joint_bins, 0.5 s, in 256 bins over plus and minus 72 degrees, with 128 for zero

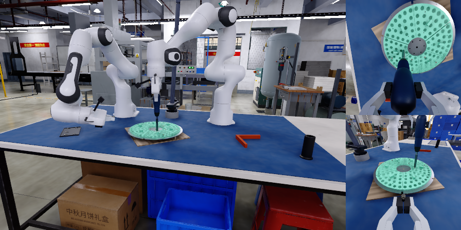R joints -10 38 7 117 55 91 23, 493 -209 103, -46 87 -17, 88 47 0, 2. L joints 3 4 39 134 -4 43 -31, 441 19 215, 0 1 -100, -97 -25 0, 36. Camera 1406 326 380, -95 -21 -24, -22 97 1

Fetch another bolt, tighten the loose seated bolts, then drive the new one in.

128 128 128 128 128 128 128 0 123 126 123 127 130 130 117 85
